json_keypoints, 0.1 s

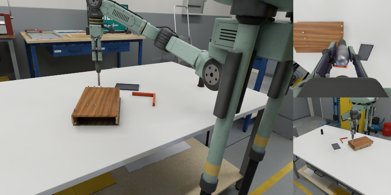R 785 230 233, 0 0 -100, 87 -49 0, 33. Base. Camera -174 598 460, 75 -53 -40, -56 -83 5
{"arm": {"points": [785.7, 230.4, 352.6, 762.2, 243.1, 232.7, 808.6, 217.2, 232.6]}, "base": [0.0, 0.0, 0.000]}

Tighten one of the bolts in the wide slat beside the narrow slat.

{"arm": {"points": [785.1, 230.5, 353.5, 769.8, 238.6, 233.5, 800.4, 221.6, 233.5]}, "base": [0.0, 0.2, 0.000]}
